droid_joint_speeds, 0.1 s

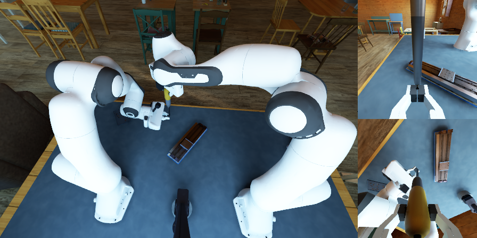R joints 14 19 40 95 -13 71 98, 481 119 353, -1 0 -100, -66 -75 1, 35. L joints 12 24 -7 139 94 83 18, 481 129 134, 0 -99 -15, -100 0 0, 2. Camera -87 7 904, 58 5 -81, 9 -100 0

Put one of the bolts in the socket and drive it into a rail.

[0.00, 0.00, 0.00, 0.00, 0.00, 0.00, 0.00, 1.00, -0.02, 0.00, -0.01, -0.02, -0.03, 0.01, 0.02, 1.00]
